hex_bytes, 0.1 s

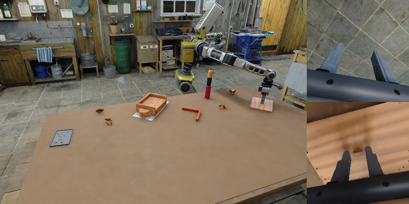R 810 616 1274, 0 100 0, -52 0 -86, 29. L 731 465 2230, 0 100 1, -69 0 72, 55. Base. Camera 1407, 0 44 90, 100 0 0

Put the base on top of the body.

8007F7815800800800BD28008008008008008007FE800800800
